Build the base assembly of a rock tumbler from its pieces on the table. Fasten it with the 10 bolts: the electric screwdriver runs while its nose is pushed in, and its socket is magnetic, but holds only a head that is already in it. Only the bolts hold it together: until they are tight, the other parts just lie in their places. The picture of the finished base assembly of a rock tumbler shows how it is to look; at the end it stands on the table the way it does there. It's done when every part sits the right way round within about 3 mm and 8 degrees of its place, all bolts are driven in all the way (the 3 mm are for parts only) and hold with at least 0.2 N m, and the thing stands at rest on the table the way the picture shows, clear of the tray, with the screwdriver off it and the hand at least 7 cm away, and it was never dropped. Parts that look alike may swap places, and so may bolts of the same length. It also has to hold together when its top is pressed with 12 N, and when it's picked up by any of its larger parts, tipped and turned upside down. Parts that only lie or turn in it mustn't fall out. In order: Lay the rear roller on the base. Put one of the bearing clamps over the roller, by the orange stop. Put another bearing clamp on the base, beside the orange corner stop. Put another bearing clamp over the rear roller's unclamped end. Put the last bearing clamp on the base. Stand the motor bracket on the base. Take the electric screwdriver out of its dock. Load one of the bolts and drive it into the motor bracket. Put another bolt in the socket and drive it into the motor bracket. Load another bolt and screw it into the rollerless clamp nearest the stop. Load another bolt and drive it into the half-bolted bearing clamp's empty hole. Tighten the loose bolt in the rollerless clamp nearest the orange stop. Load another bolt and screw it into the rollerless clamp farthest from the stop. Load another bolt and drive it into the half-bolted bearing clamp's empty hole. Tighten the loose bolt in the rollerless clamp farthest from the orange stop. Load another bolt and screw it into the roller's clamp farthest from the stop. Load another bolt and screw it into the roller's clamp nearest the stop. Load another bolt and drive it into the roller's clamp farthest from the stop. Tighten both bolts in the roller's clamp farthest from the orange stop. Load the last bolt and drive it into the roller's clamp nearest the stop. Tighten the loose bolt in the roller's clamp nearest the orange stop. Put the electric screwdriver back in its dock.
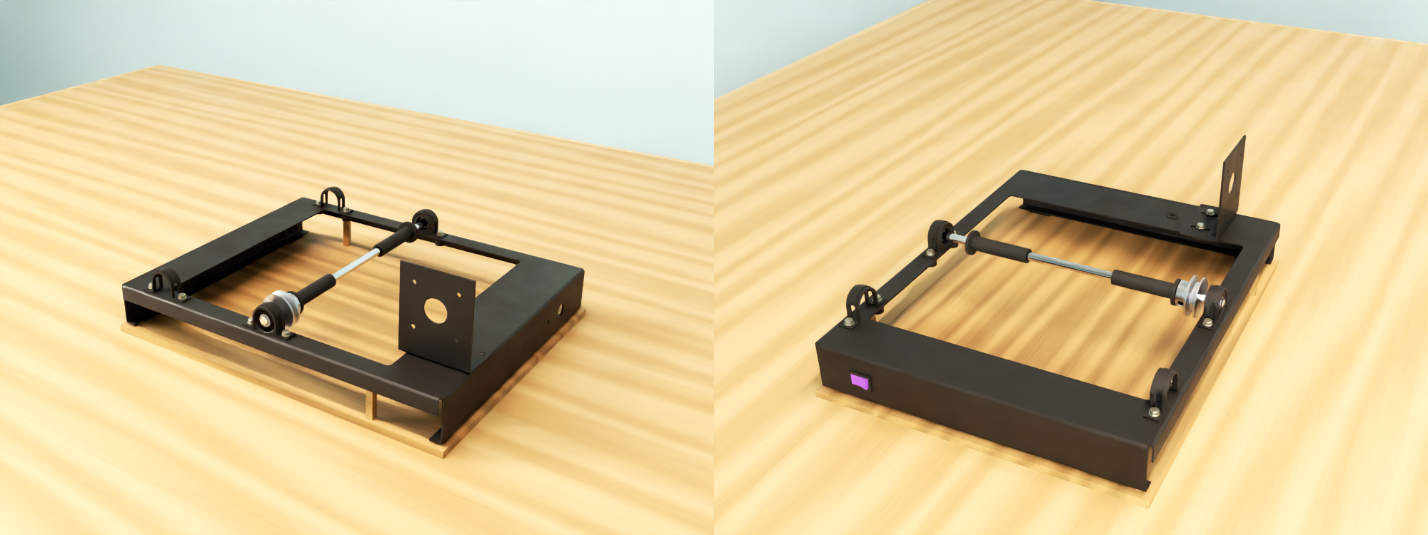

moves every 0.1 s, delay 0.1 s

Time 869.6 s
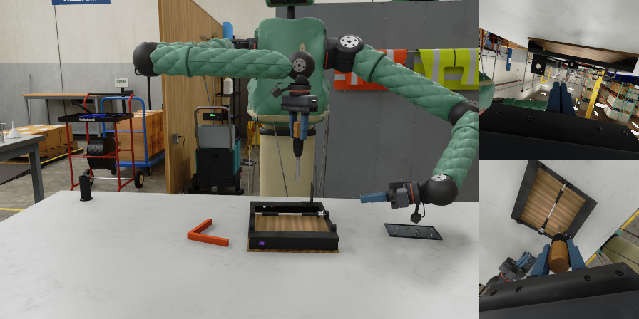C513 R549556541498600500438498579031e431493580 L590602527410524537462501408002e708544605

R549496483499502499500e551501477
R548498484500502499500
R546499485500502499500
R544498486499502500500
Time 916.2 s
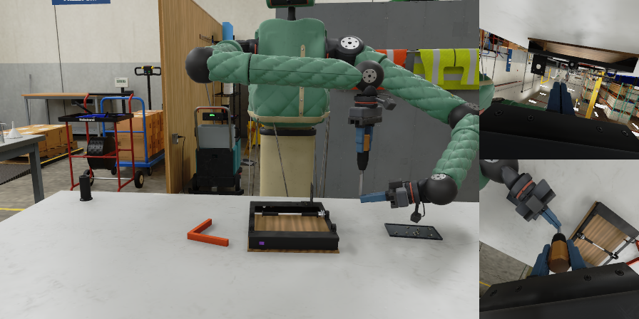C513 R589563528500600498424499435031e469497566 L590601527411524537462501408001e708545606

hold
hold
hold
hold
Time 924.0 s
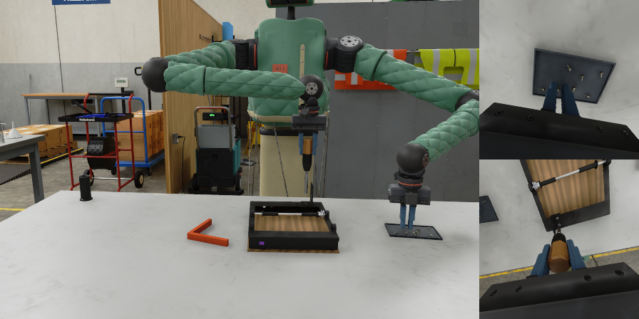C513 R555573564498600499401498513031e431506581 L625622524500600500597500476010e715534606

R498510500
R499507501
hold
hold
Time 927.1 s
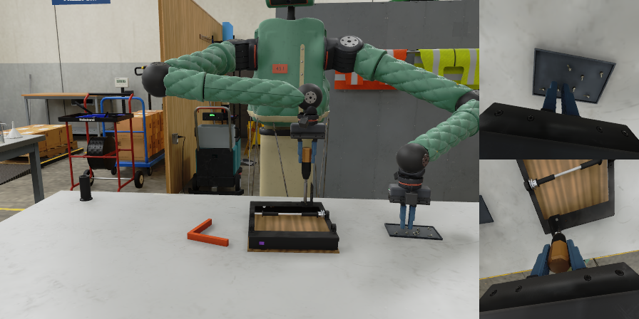C513 R555579564498600499401498513031e431509582 L625622524500600500597500476010e715534606

R500499500
R500499500
R501499501
R501499502
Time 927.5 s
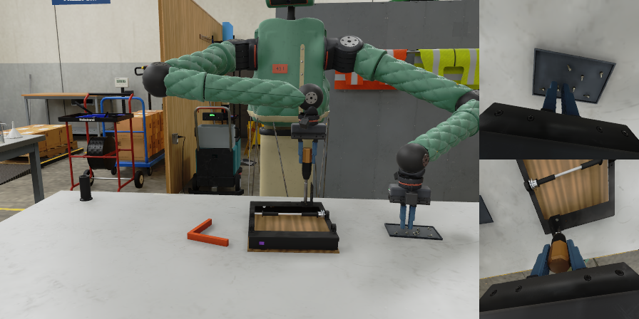C513 R555579564498600500401498513031e431509582 L625622524500600500597500476010e714534605

hold
R499499503
hold
R498500502
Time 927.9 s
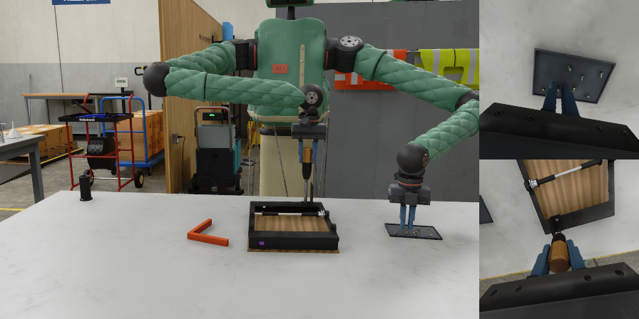C513 R555579564498600499401498513031e431509582 L625622524500600500597500476010e714534605

R498499501
hold
R498499500
R499500500
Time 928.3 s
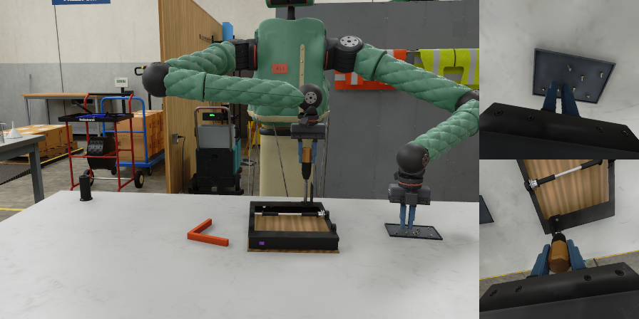C513 R555579564498600499401498512031e431509582 L625622524500600500597500476010e714534605

R500499501
hold
hold
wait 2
Re501519504
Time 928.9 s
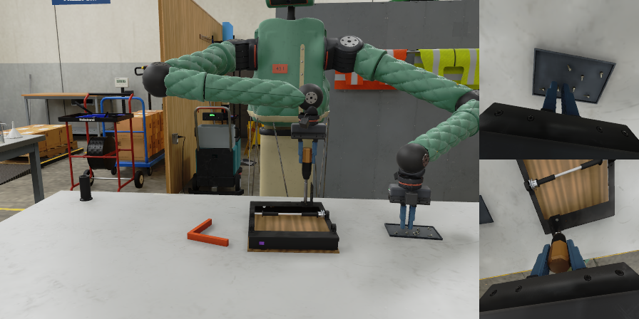C513 R555579564498600499401498513031e431509582 L625622524500600500597500476010e714534605

hold
R499501501
R499503501
hold
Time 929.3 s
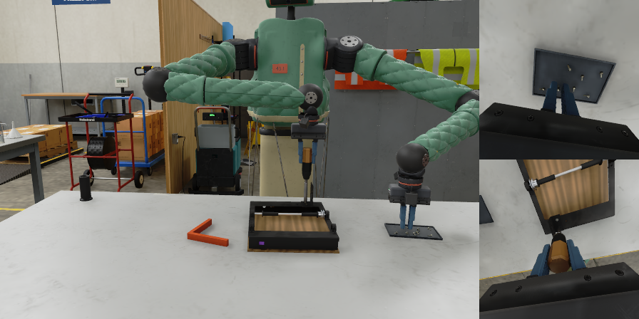C513 R555580564498600499401498513031e431513583 L625622524500600500597500476010e714534605

hold
hold
hold
hold
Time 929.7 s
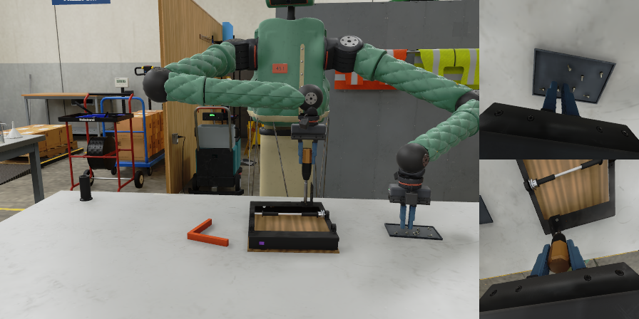C513 R555580564498600499401498513031e431514583 L625622524500600500597500476010e714534605

R499501501
hold
hold
R500502501
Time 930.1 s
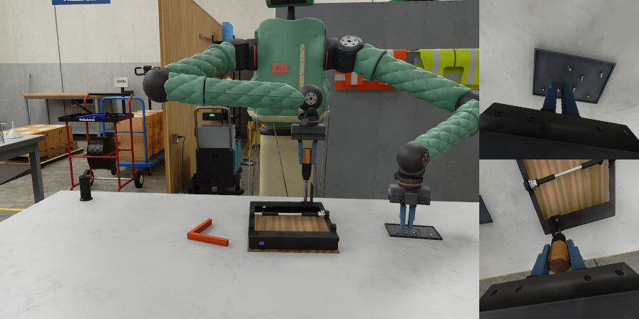C513 R555580564498600499401498513031e431514583 L625622524500600500597500476010e714534605

hold
R499501501
hold
hold
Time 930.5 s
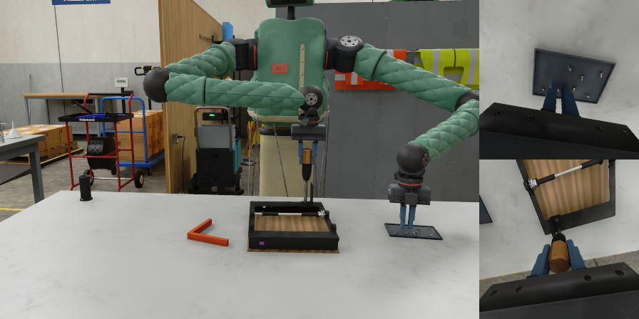C513 R555580564498600500401498513031e431514583 L625622524500600500597500476010e714534605

hold
R500501501
R500502501
hold
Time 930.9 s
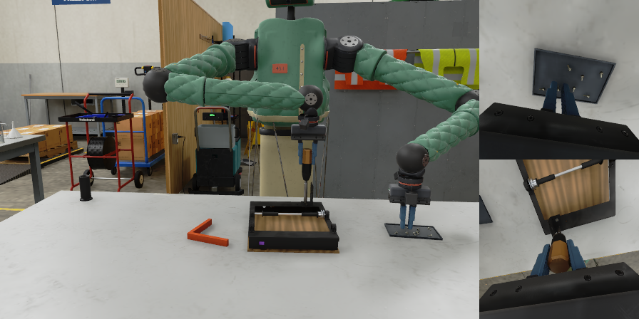C513 R555581564498600500401498513031e431514583 L625622524500600500597500476010e714534605

R499501501
hold
hold
hold
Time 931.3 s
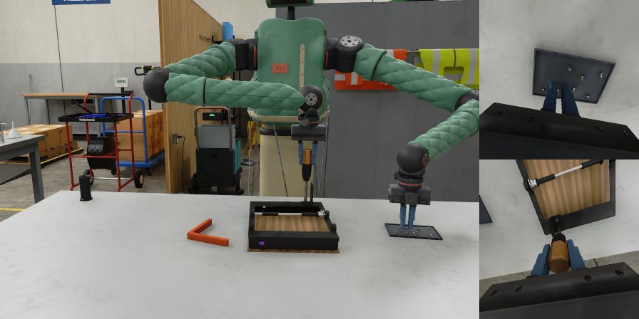C513 R555581564498600500401498513031e431514583 L625622524500600500597500476010e714534605

hold
R499502501
hold
R499501501
